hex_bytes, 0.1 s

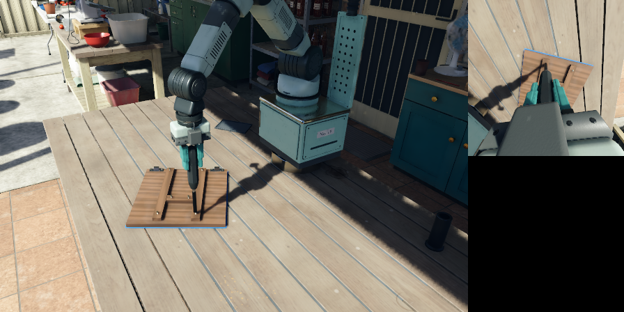R -113 524 884, 0 100 0, -91 0 -41, 29. Camera 729, 0 49 87, 100 0 0

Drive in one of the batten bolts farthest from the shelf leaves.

800800800800800800FFF
